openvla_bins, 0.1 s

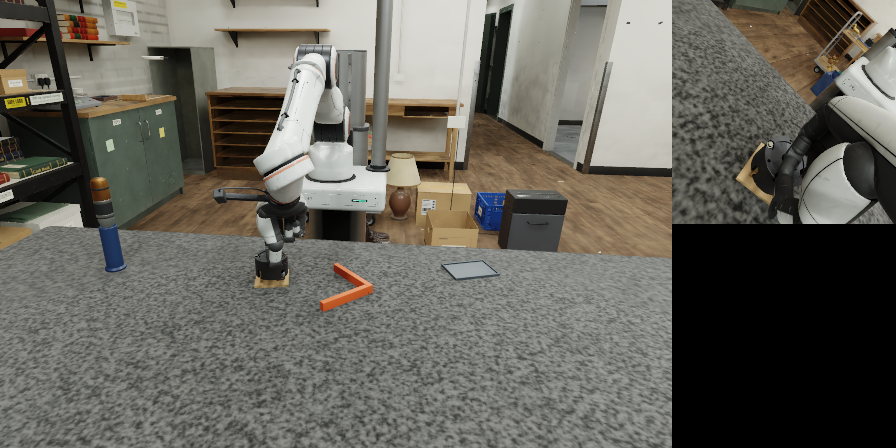R -139 86 952, -1 92 39, -20 -39 90, 0, tips 24 58 154, 26 75 157, 10 62 95, -15 60 84, -30 58 76. Base. Camera 487, 1 -93 -36

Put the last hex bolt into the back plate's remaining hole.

128 128 128 128 128 128 1 128 128 128 128 128 128 128 128 128 128 128 128 128 128 128 128 128 128
